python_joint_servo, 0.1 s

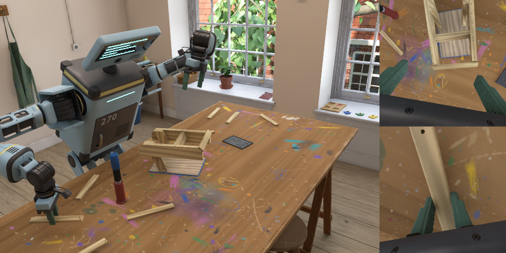R joints 124 100 -116 117 -95 77 -22, 305 -510 65, -8 5 -100, 63 -77 -9, 27. L joints 142 36 -83 88 -55 107 -116, 467 165 426, -15 -20 -97, -7 98 -19, 110. Torso joints 407. Base. Camera 1383 -965 868, -59 70 -40, 78 62 -6
right.servo_j([2.162, 1.748, -2.020, 2.036, -1.665, 1.352, -0.391])
right.gripper.move(0.027)
left.servo_j([2.471, 0.634, -1.446, 1.530, -0.962, 1.860, -2.017])
left.gripper.move(0.110)
torso.move(0.407)
base.move(0.000, 0.000, 0.000)

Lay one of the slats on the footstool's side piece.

right.servo_j([2.195, 1.690, -1.947, 1.992, -1.509, 1.529, -0.303])
right.gripper.move(0.000)
left.servo_j([2.433, 0.656, -1.461, 1.494, -0.853, 1.812, -2.014])
torso.move(0.409)
